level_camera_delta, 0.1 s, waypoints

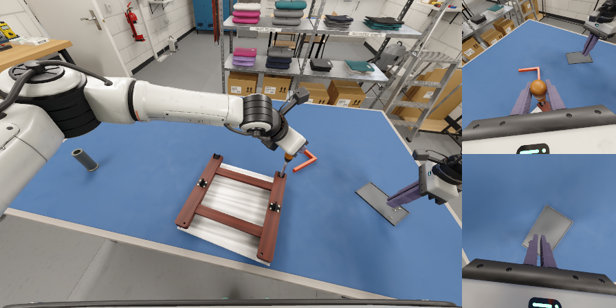R 559 537 253, -11 99 1, 62 6 78, 8. L 202 366 360, 60 70 38, 54 0 -84, 35. Base. Camera 588, 0 75 66, 100 0 0

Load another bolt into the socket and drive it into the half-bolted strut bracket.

R518513498501506495501 L500499500500500500465 B500500501
